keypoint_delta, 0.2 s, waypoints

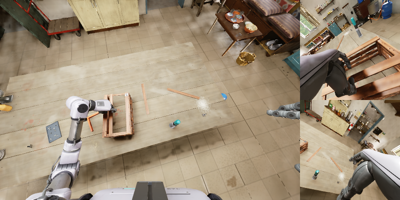R 313 240 2, 0 100 1, 0 -1 100, 96, tips 15 -12 123, 26 105 124, 5 106 125, -16 106 122, -40 102 103. L -283 690 177, -1 100 -4, -96 -2 -27, 14, tips 16 -26 108, 23 -66 109, 5 -43 74, -11 -40 66, -27 -37 59. Base. Head 0 69. Camera 869, 0 93 36, 100 0 0

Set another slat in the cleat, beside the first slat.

R500500500 L500493500496500499504500501t500503500i500496500m500500500r500500500l500500499
